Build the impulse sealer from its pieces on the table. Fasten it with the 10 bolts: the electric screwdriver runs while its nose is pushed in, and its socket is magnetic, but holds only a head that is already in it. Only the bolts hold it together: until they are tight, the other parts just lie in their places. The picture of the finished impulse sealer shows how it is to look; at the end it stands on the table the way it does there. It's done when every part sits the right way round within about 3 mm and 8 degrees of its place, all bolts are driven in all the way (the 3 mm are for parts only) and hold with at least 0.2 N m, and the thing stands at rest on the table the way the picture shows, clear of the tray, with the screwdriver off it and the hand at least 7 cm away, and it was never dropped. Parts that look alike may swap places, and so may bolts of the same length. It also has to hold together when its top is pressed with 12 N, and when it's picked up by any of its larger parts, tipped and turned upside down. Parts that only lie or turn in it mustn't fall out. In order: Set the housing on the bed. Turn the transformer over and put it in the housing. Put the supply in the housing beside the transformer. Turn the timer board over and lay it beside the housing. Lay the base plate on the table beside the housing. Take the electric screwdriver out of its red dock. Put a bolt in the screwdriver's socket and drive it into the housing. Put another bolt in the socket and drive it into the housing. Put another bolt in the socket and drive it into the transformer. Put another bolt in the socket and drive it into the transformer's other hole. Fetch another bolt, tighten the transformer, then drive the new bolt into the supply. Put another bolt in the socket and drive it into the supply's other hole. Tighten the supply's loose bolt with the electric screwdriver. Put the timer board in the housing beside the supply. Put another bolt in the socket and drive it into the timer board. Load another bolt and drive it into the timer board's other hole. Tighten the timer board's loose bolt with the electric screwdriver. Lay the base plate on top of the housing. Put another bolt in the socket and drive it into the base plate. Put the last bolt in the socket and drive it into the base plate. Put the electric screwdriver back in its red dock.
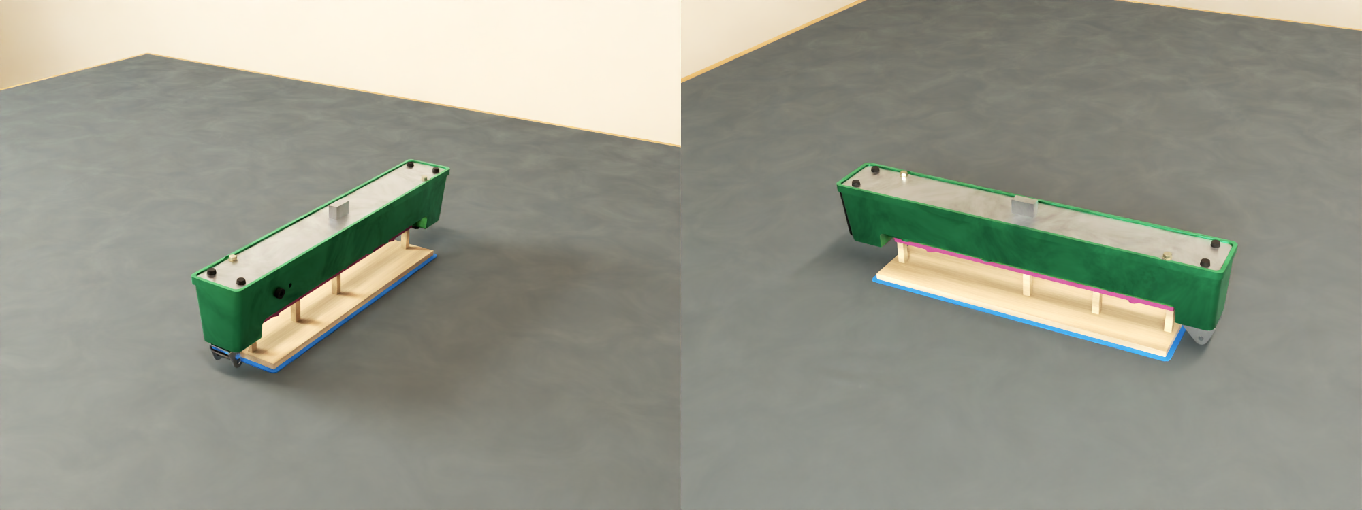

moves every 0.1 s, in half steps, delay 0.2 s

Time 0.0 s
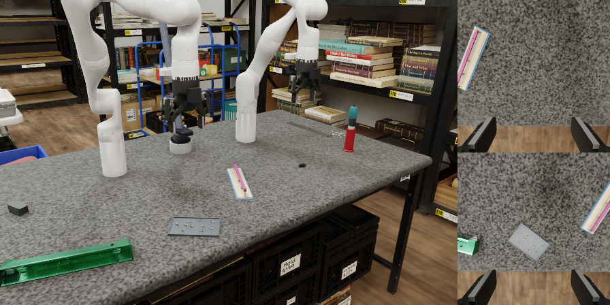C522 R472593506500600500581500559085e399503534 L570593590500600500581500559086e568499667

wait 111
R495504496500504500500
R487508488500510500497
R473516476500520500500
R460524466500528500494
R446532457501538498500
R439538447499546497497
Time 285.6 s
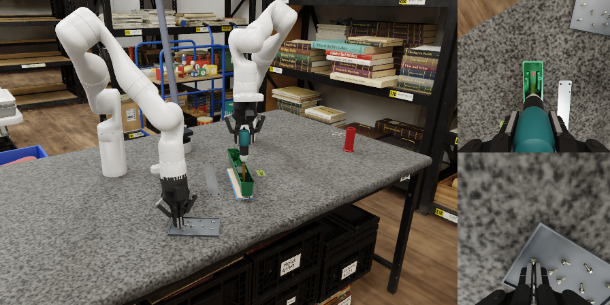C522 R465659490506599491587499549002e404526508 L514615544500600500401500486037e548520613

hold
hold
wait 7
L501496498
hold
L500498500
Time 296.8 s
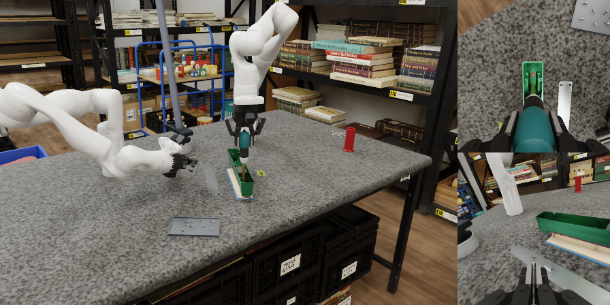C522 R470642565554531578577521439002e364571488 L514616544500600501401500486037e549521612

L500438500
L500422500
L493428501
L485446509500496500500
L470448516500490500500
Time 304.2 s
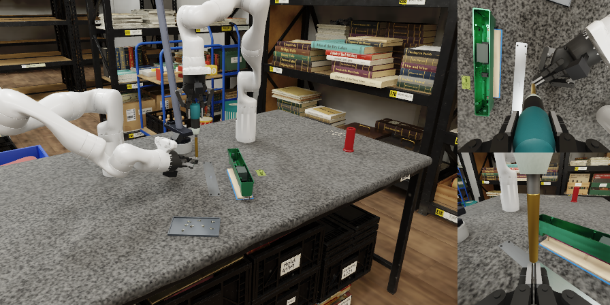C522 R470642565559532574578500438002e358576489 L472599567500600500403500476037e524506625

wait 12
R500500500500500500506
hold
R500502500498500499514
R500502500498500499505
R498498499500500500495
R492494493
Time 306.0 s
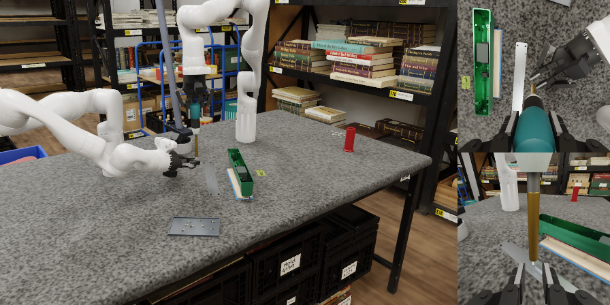C522 R470642565559532574578500438020e358576489 L472599567500600500403500476037e524506625

R487490479499502502500 L500496500
R480484464500506506500e476458516 L502490501
R480484449501514513500 L510486506
R494494435501528529500 L536488519500502500500
R509506424502540542500 L564494533500506500500
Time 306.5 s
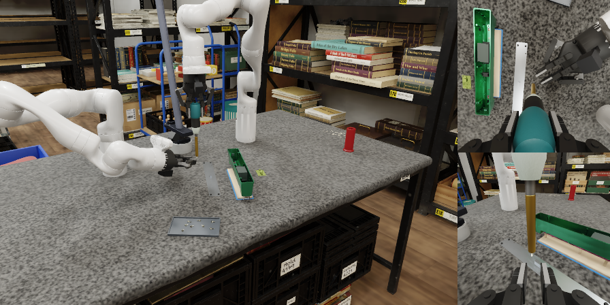C522 R467639559560534572576502435017e354571491 L472598568500600500403500476037e524506625

R518510423504548549500 L585498541500508500500
R521514422501552550497 L590498545500508500500
R519514426501550550500 L590500545500506500500
R518512425502548548496e596374556 L585502541500506500500
R516510433502546544500e614380564 L572504536502506501500
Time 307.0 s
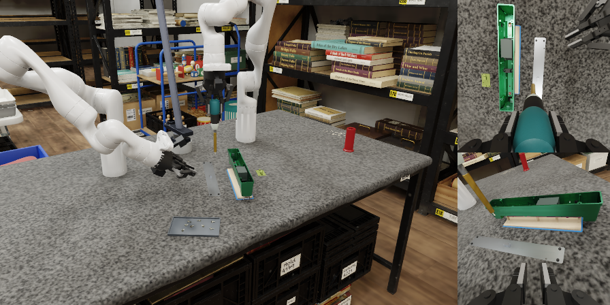C522 R470641540566559547538528412017e358544500 L491597577500600500402500481037e534499638

R514510439499542540500e630392572 L561504531
R513510443499538539500e634410578 L546508525501504498500
R513506447499534534500e629430576 L529516514
R511506451500530532500 L509522506
R510506454500530532503e617464569 L502524501
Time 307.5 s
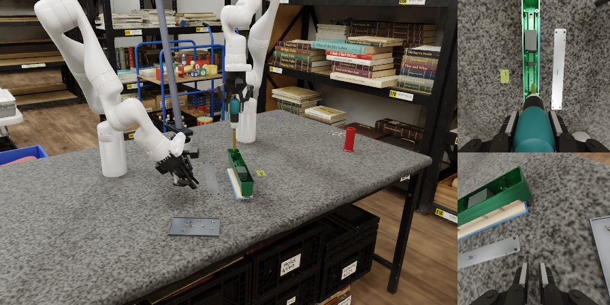C522 R474644523553581525490536407013e389515517 L507599585500600500401500486037e540494652

R509506456500530532500e617476567 L501526503
R510506459499528530500e611488562 L500526500
R508508458501526530495e607502556 L498526499
R510508461501528530494e604512551 L500526500
R510510461500528532500e606522547 L499520502
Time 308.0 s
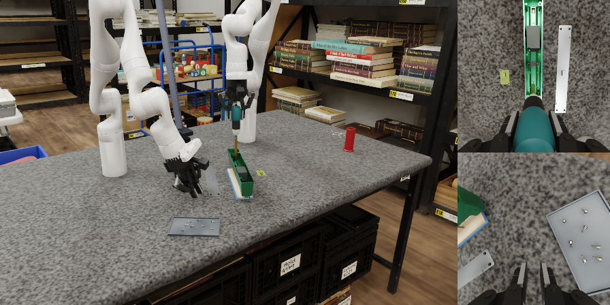C522 R477645511534593514456529415016e418507533 L508606586500600500401500486037e541495650

R508512458500528532505e608536542 L500512500
R509512456502528533500e609548536 L500508500
R507518455501532535500e613566529 L500506500
R509526452502534538500e621590521
R506536464502526531500
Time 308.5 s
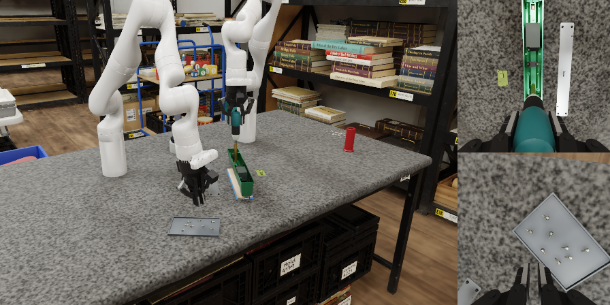C522 R480646499511599509429514431010e445514545 L508611586500600500401500486037e541496648

R502542484501512518500e556560495
R497536497
R496520498
hold
hold
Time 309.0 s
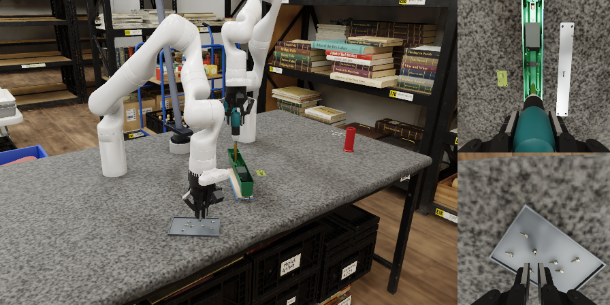C522 R481654493495599509417501444010e464530547 L508611586500600500401500486037e541496648

hold
hold
hold
hold
hold
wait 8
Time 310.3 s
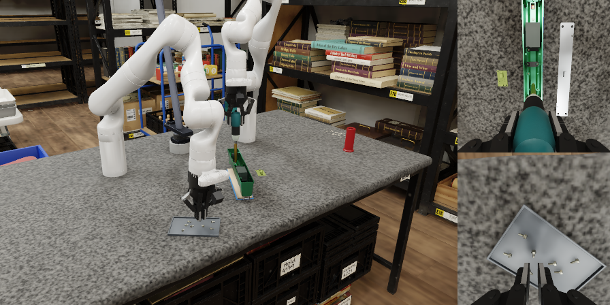C522 R481654493495599509418501443010e464530546 L508611586500600500401500486037e541496648

hold
hold
hold
hold
hold
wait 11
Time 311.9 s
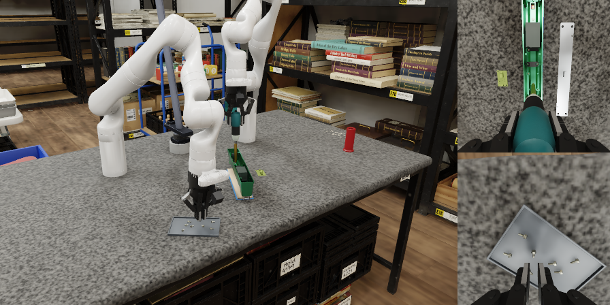C522 R481654493495599509418501443010e464530546 L508611586500600500401500486037e541496648

hold
hold
hold
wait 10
R500500500502502501500
R500502500509504506500 L500500500
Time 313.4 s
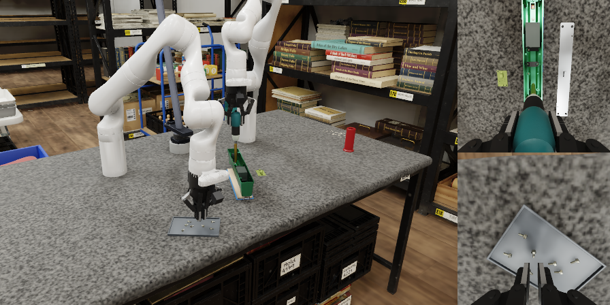C522 R481654493495599509418501443010e464530546 L508611586500600500401500486037e541496648

R501508498515506510500 L500504500
R502514501524510516500e507558440 L501506503
R504516502527512519500e497566423 L499508502
R500518500520510515500 L500506500
R500518500510504506500e494534463 L500506500
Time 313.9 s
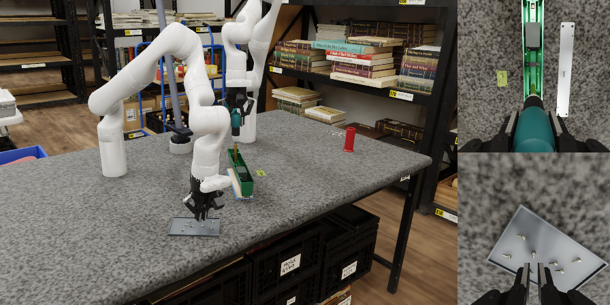C522 R481656493489597520415501447010e465537540 L508612586500600500401500486037e541496647

R500516500504502502500
R500510500 L500502500
hold
R500506500500500500495
R500506500500500500495
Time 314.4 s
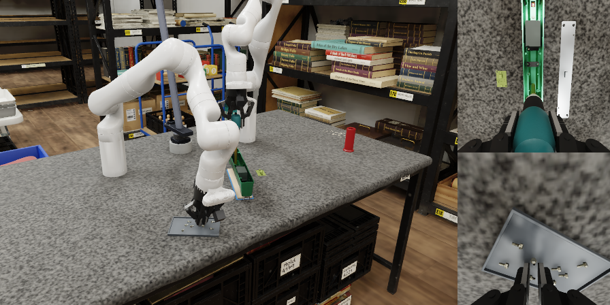C522 R481659493483594529413499452010e464545531 L508614586500600500401500486037e541496647

hold
hold
hold
hold
hold
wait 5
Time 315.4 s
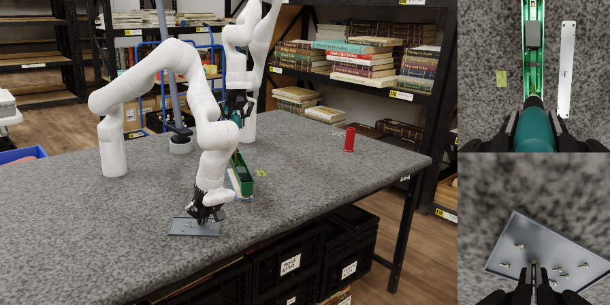C522 R482659493484594529412500452002e464545531 L508614586500600500401500486037e541497646

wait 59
L500500500
L500502500
L497504501
hold
L498502499
hold
L502500496
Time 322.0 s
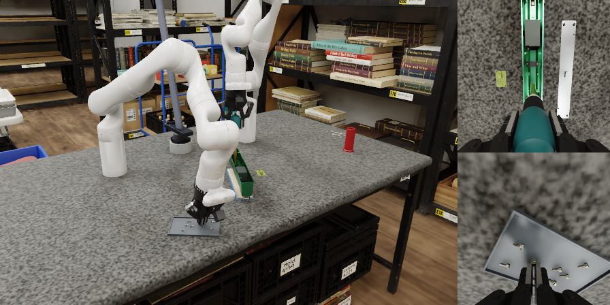C522 R482659493484594529412500452002e464545531 L508615586500600500401500486037e541497646

L503500497
L504500500
L504500502
L503500503
L500500504
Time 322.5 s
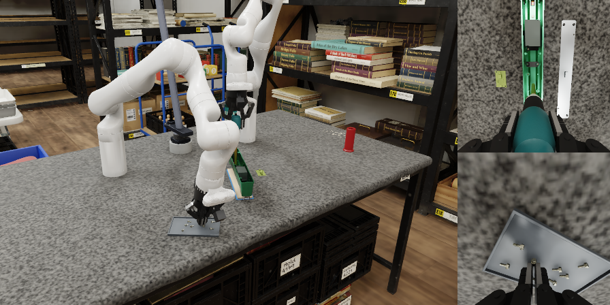C522 R482659493484594529412500452002e464545531 L508615586499600501401499486037e542497646

L498500504
L497500503
L497500501
L498500499
L499500497
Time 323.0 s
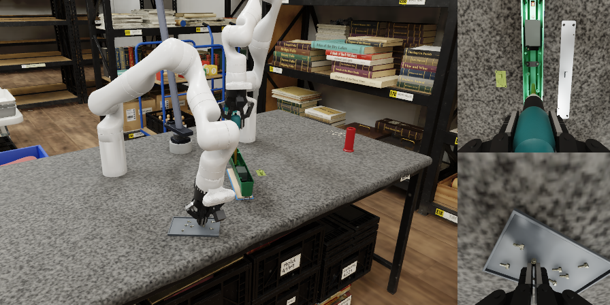C522 R482659493484594529412500452002e464545531 L508615587500600500401500486037e541496647

L501500498
hold
hold
hold
hold
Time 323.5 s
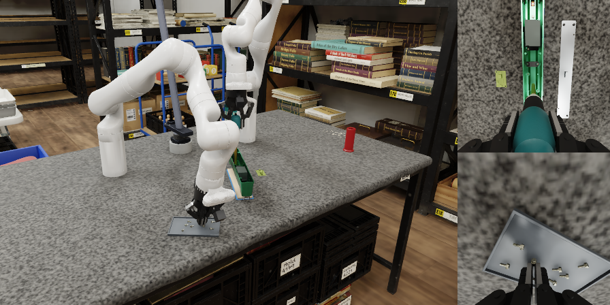C522 R482659493484594529412500452002e464545531 L508615586500600500401500486037e541497646

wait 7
R498498499 L500502500
R498484499 L502506501
R497470507500494496500 L502508501
R496458520502486486500 L502512501
R492464540502476475500e453420520 L502512501
R488476551501468466500e425408508
R487484557501462461500e403410493
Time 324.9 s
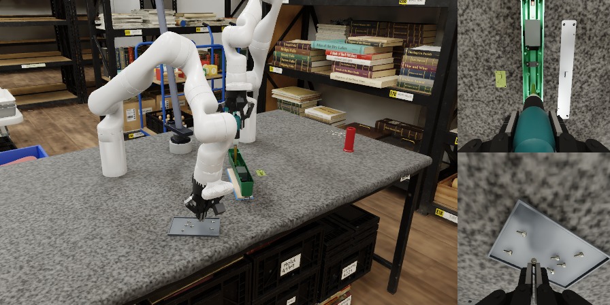C522 R481654495486595529415504447002e462539532 L508615586500600500401500486037e542497646

R484488560501460460500e390424479 L500508500
R488484562502460458500e382438471
R486484561502462458500e381454464
R486488561503462460500e381472458 L502510501
R486488561503462460500e380488451
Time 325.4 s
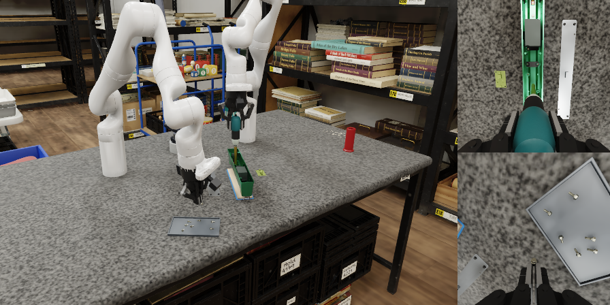C522 R478650510509595530443530423002e437518530 L508616586500600501401500486037e542497646

R486488561504462458500e378504444
R484490560504462458500e376520439
R485492563504460458500e374540432
R484488565505460457500e370560428
R484486567505458455500e367582424
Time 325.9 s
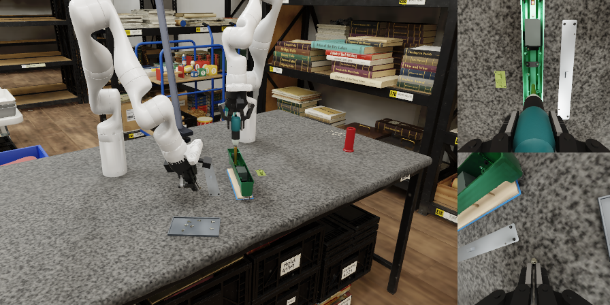C522 R474647526531587539488544411002e406516518 L508616586500600500401500486037e542497646

R482486570505454450500e367606424
R482484577506452448500
R479484578506450448500
R481486579506450448500 L502510501
R491492574504460458500
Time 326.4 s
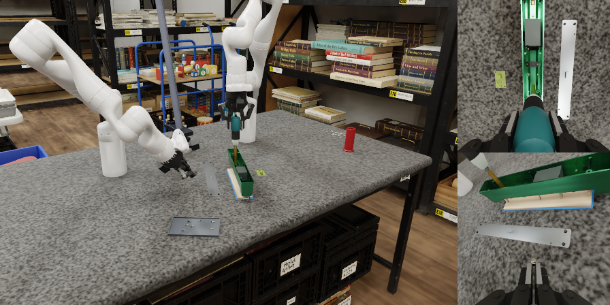C522 R469643545544570556543539418002e374536500 L508616586500600500401500486037e542497646

R504494569503472471500
R516496552504484484500
R517498533
R511500515
R504500506
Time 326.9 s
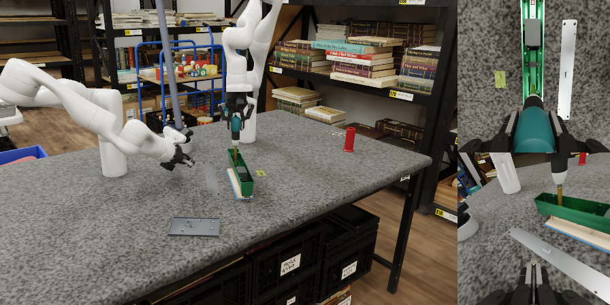C522 R468641563544553572576521439002e368558491 L508616586500600500401500486037e542497645

hold
L502510501
hold
hold
hold
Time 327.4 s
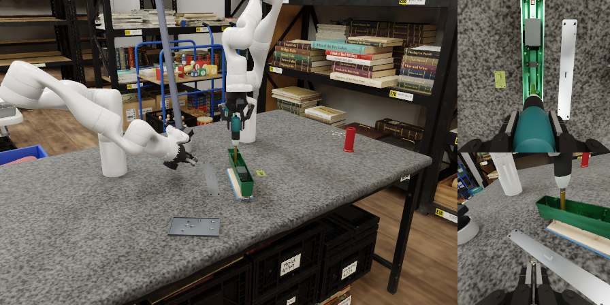C522 R470640565544552573576521439002e370558491 L508616586500600501401500486037e542497645

hold
hold
hold
hold
hold
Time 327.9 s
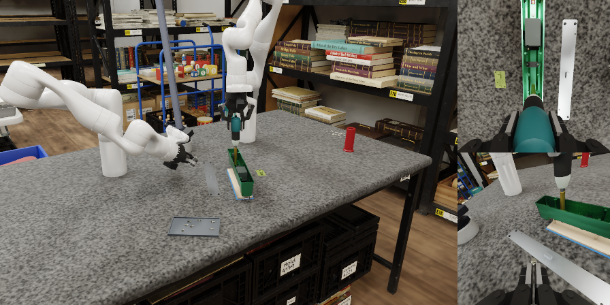C522 R470641565544552573576521439002e370558491 L508617586500600501401500485037e542497645

hold
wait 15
L502496501
L501462503
L501434503
L498422499
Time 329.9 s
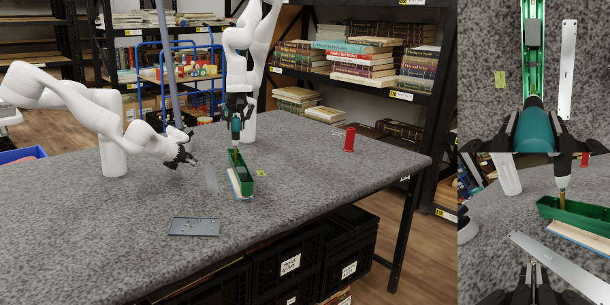C522 R470641565544552573576521439002e370558491 L508616586500600501401500486037e542497645

L495434496500498500500e499492519
L483444489500492500500
L465450479500486500500
L441466470500476500500e458504470
L423484460500468500500e436508457
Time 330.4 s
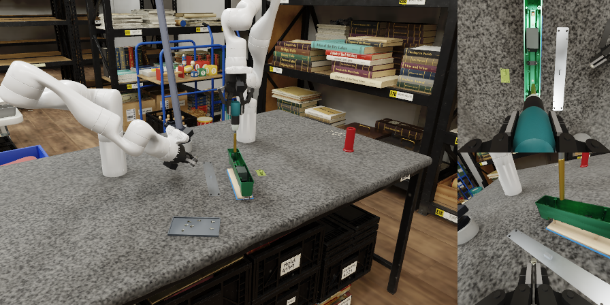C522 R470641565544552573576521439002e370558491 L507600586500600500401500483037e540494652

L413490454500464500500e423512451
L410490450500464500500e420516452
L409490452498464499500
L414492456498466499500
L436502465498472499500
